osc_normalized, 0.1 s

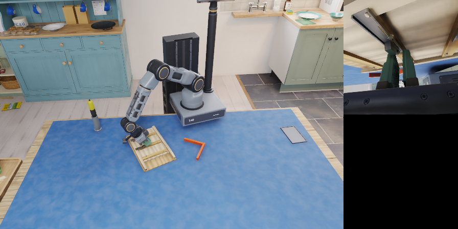R 255 -354 45, 0 51 -86, -100 1 0, 10. Base. Camera 1340 -518 1085, -76 22 -61, 30 95 -3

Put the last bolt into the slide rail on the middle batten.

[0.003, 0.001, 0.000, 0.000, 0.000, 0.000, 0.78, 0.000, 0.000, 0.000]
